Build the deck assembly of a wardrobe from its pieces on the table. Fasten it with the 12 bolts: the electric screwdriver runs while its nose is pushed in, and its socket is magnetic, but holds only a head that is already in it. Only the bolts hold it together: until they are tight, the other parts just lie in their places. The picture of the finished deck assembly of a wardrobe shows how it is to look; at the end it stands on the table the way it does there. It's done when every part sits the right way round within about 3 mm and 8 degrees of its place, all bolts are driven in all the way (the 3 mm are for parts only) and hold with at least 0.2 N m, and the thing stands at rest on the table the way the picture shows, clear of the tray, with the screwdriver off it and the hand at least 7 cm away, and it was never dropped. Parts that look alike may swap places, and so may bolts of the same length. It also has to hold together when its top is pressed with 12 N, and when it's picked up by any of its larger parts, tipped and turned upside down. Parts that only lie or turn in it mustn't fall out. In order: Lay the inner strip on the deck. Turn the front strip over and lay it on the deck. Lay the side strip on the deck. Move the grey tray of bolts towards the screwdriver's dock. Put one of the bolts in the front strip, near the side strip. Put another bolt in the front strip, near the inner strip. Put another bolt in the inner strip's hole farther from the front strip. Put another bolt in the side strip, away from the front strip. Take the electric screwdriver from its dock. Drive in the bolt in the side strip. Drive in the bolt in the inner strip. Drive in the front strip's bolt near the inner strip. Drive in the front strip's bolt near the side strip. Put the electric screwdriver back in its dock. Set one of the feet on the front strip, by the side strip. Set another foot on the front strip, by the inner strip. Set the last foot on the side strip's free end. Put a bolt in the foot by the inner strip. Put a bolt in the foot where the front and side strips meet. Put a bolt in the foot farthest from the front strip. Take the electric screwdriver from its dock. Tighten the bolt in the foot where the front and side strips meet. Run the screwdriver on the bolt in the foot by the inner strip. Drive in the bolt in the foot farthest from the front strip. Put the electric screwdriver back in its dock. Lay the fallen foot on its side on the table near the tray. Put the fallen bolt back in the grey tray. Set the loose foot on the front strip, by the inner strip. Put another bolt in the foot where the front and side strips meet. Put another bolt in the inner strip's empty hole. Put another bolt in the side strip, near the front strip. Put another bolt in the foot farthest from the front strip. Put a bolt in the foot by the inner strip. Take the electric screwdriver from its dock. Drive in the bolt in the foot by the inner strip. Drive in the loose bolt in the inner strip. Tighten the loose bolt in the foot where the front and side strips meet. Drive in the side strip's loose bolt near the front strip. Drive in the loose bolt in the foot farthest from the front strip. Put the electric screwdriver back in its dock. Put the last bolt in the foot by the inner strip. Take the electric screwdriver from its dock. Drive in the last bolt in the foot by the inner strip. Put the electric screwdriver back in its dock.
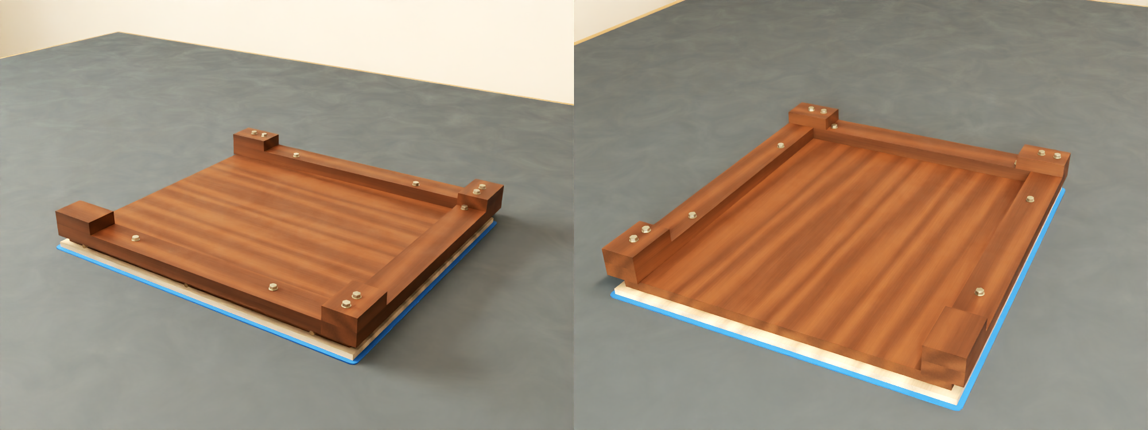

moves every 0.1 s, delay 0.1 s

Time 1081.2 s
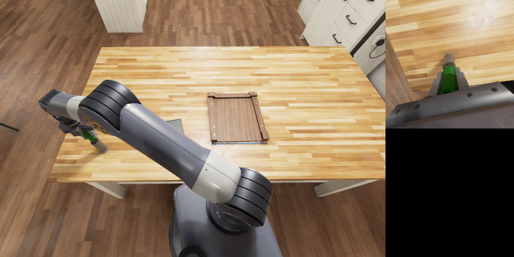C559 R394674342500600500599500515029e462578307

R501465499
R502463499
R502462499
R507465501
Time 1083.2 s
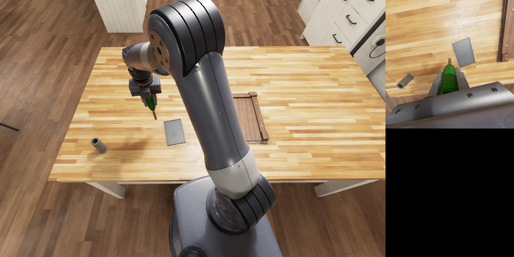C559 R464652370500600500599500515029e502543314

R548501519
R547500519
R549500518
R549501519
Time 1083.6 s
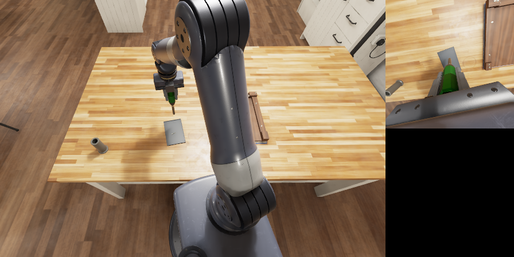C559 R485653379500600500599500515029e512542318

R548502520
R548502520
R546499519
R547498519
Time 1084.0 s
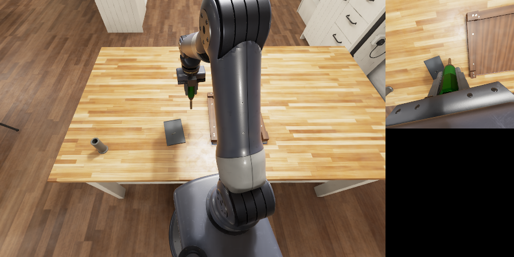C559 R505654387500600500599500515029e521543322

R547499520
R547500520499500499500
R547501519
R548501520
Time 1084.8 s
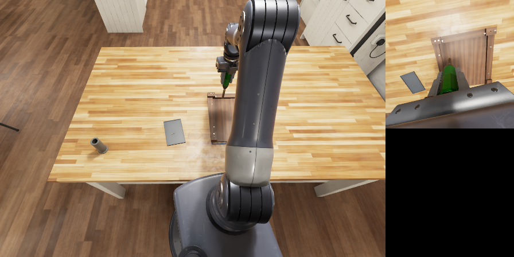C559 R547655406500600499599500516029e540551334

R550502519
R548501519
R546500519
R545499517
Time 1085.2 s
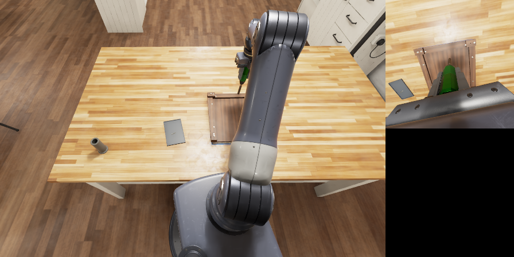C559 R569657415500600499599500516029e550560340

R546500515
R543500514
R537501513500501500500
R529501511
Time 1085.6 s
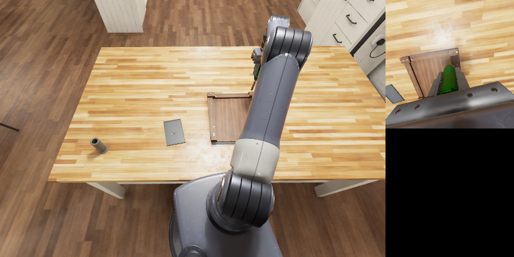C559 R588657422500600499599500515029e560571345

R518500508
R509498504
R503498501
hold
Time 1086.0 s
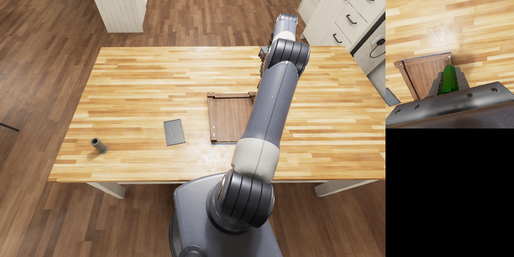C559 R595658425500600499599500515029e565581348

hold
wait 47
R500501499
R500503499
R500507499
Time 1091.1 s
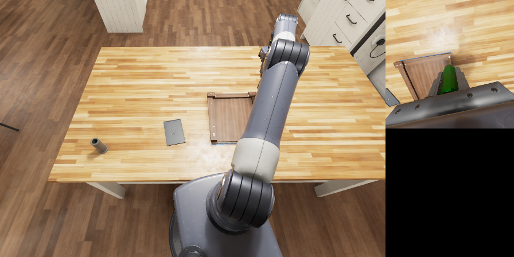C559 R595659425500600499599500515029e565581348

R499509499500499500500
R499510499
R500509499
R500506499
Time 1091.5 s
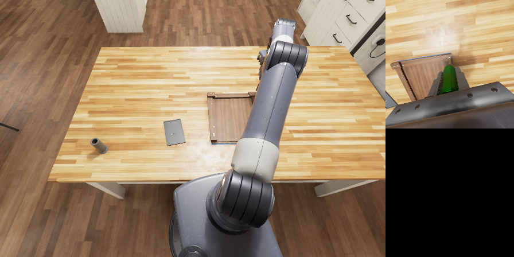C559 R595663425500600499599500516029e566583349

R500502499
R500500499
hold
hold
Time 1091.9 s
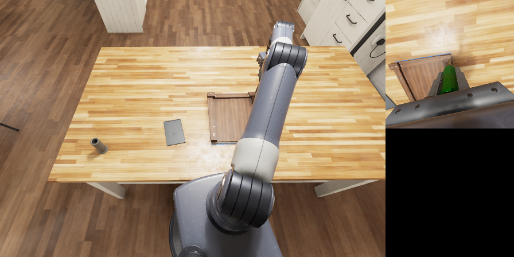C559 R595665425500600499599500516029e566584349

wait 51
R499498499
R498499499
R498500499
hold
hold
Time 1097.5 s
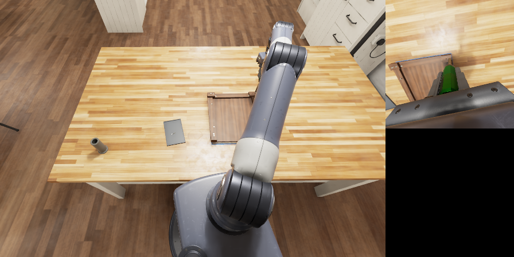C559 R595665425500600499599500516029e566584349

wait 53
R500499499
R500501499
R500504499
R500506499
R500507498
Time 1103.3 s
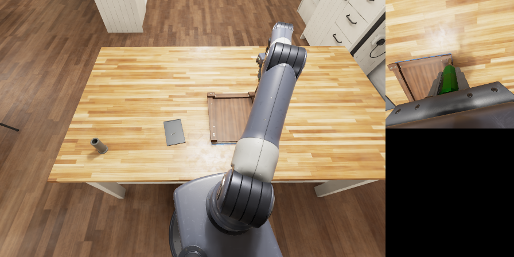C559 R595667425500600499599500516029e566584350

R500508498
hold
hold
R499505500
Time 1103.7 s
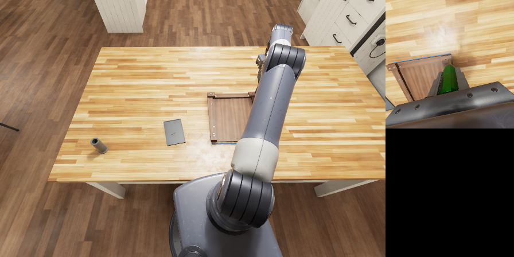C559 R595668425500600499599500516029e566585350

hold
hold
hold
hold
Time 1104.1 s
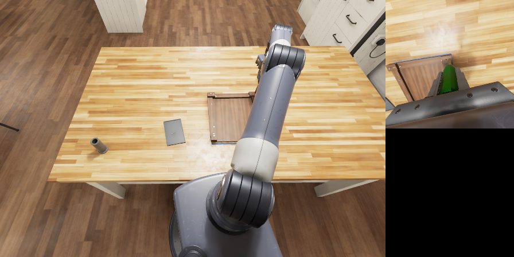C559 R595668426500600499599500516029e566585350

hold
hold
hold
R500504499
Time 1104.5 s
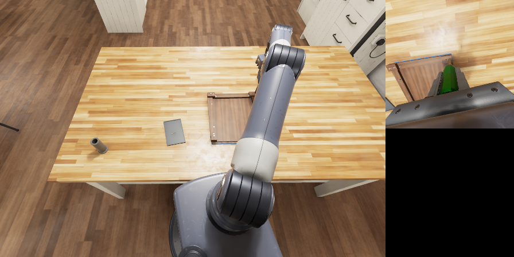C559 R595668426500600499599500516029e566585350

hold
hold
hold
hold
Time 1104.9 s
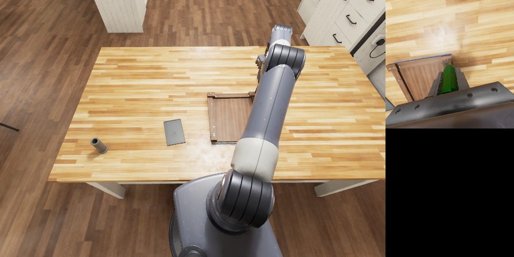C559 R595668425500600499599500516029e566586350

R500504499
hold
hold
hold
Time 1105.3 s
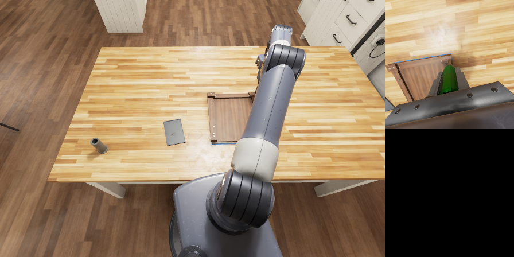C559 R595669425500600499599500516029e566586350

hold
hold
hold
hold
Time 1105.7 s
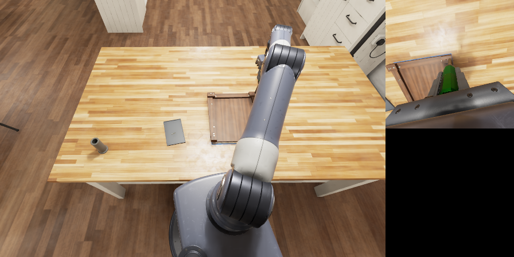C559 R595669425500600499599500516029e566586350

hold
hold
hold
R500504499
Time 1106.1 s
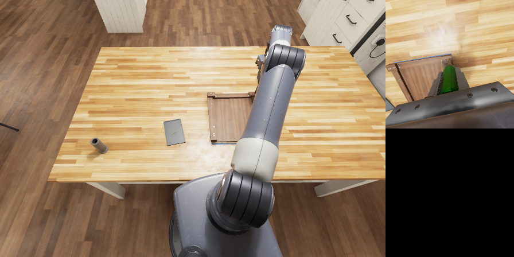C559 R595669425500600499599500516029e566586350

hold
R500505499
R500505499
R500505499
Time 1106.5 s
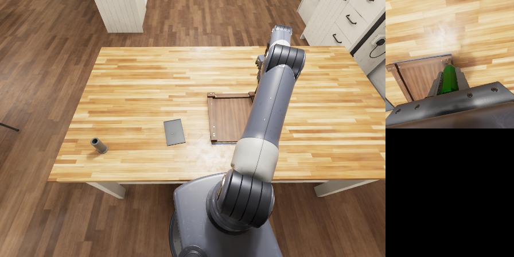C559 R595669425500600499599500516029e566586350

R500505499
R500506499
hold
hold
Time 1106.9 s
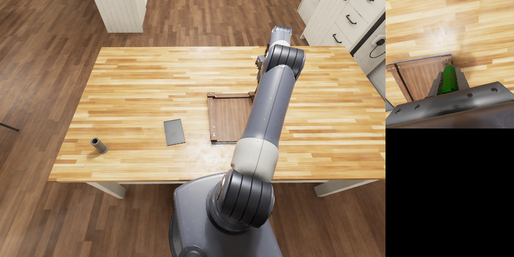C559 R595669426500600499599500516029e566586350

R500506499
hold
R500506499
hold
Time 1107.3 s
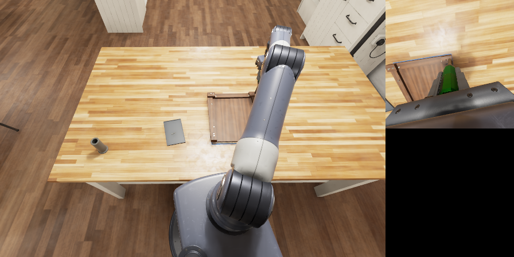C559 R595669426500600499599500516029e566586350

R500506499
hold
R500507499
hold
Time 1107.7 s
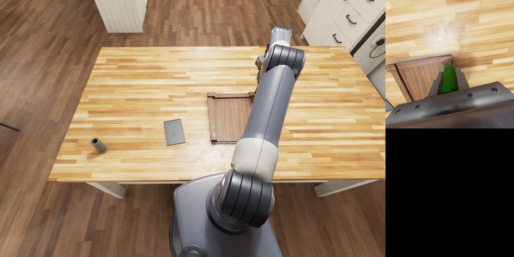C559 R595670426500600499599500516029e566586350

R500506499
hold
hold
R500506499
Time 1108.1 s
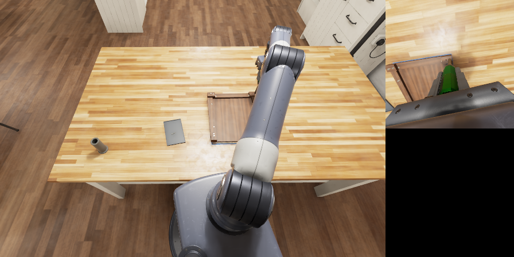C559 R595670426500600499599500516029e566586350

hold
R500506499
hold
R500507499
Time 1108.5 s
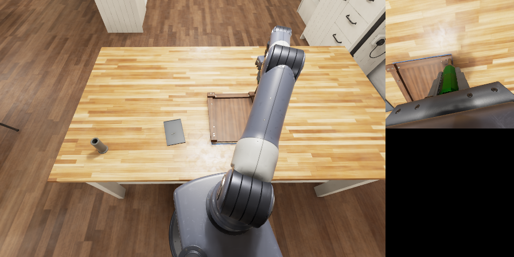C559 R595670426500600499599500516029e566586351

hold
hold
R500506499
hold
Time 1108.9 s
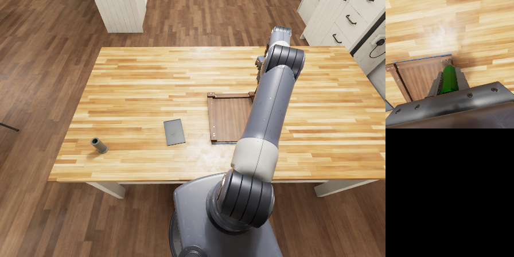C559 R595670426500600499599500516029e566586351

hold
hold
hold
hold
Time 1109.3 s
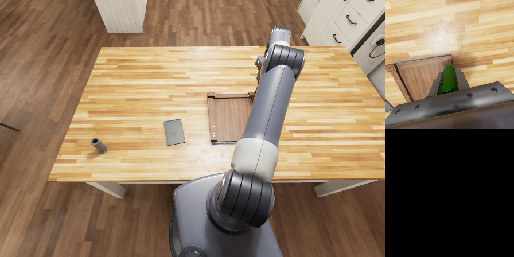C559 R595670426500600499599500516029e566586351

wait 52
R500504499
R500501499
R499496499
R499492498
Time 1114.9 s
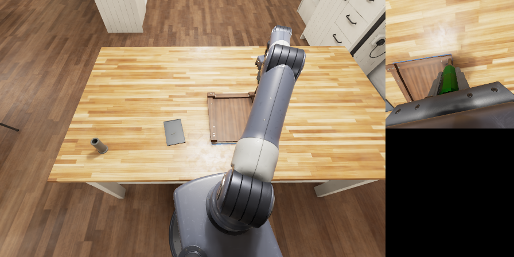C559 R595669425500600499599500516029e566585350

R499488497
R500483494
R500485487
R499489479
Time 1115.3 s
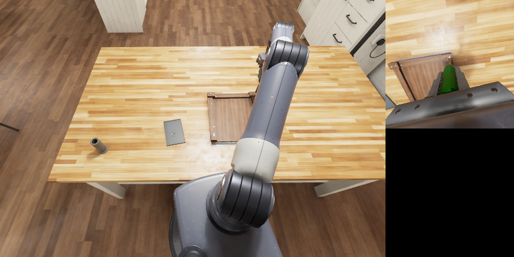C559 R595664423500600499599500516029e565579347

R498492472
R497497469
R497502473
R497507479
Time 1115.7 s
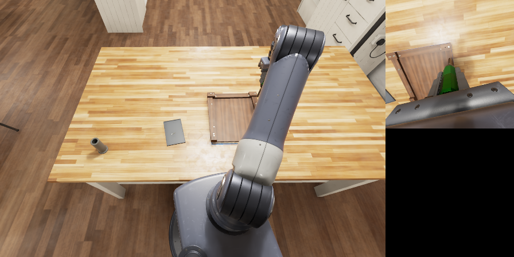C559 R594663412500600500599500516029e565569342

R499509488
R500509495
R500507498
R500504499
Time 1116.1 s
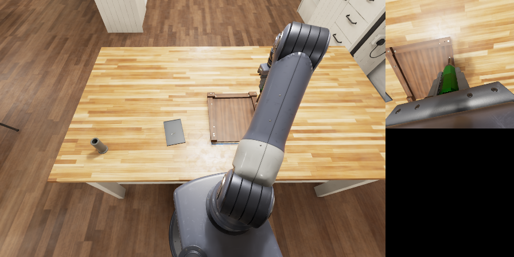C559 R594667408500600499599500516029e565566340

hold
hold
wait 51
R500499499
R500501499
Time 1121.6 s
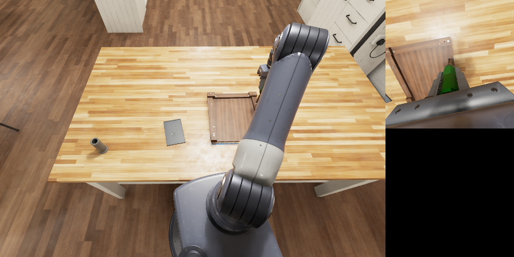C559 R594668408500600499599500516029e565567341

R499505500
R499507500
R499507499
R500507499
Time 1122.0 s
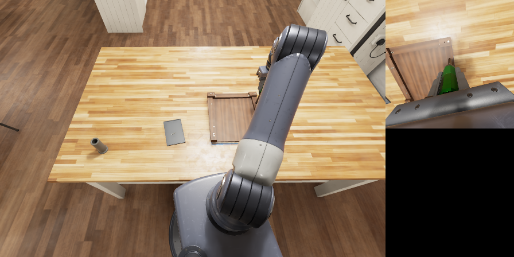C559 R594671408500600499599500516029e565568341

R500507499
hold
R500505499
hold
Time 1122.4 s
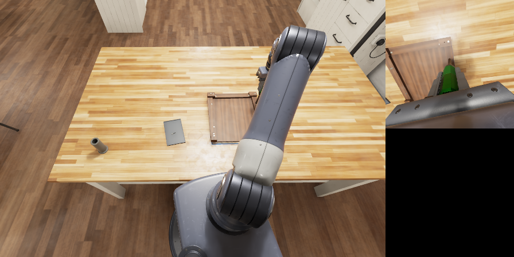C559 R594671409500600499599500516029e566569342

R500506499
hold
hold
hold
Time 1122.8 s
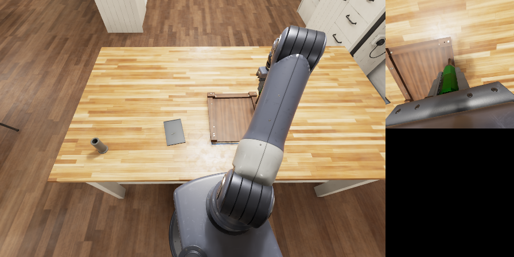C559 R594671409500600499599500516029e566569342

hold
hold
hold
hold
